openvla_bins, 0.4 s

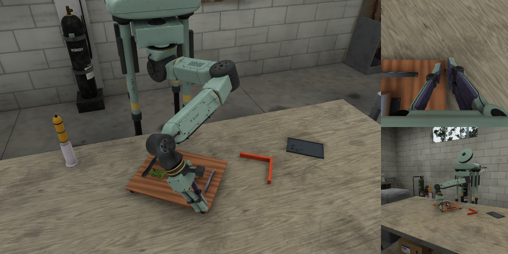R 34 248 908, 50 79 35, -34 55 -76, 14. Base. Camera 779, -1 -81 -58

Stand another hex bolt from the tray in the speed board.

123 130 131 108 162 82 29 128 128 128
